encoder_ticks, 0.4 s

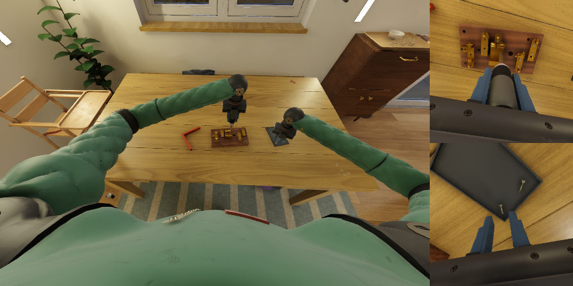R joints 29 57 -49 113 -123 87 69, 626 -356 42, 0 0 -100, -41 -91 0, 26. L joints 57 21 -71 107 61 -103 77, 658 -70 182, 0 -1 -100, 0 -100 1, 31. Torso joints 778. Camera 132 -1 763, 54 3 -84, 4 -100 0
2373,2697,1485,3328,650,3039,2831,26,2698,2290,1238,3269,2747,876,2927,31,778

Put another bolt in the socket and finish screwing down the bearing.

2374,2697,1486,3324,651,3037,2827,12,2696,2290,1236,3268,2746,878,2927,21,777
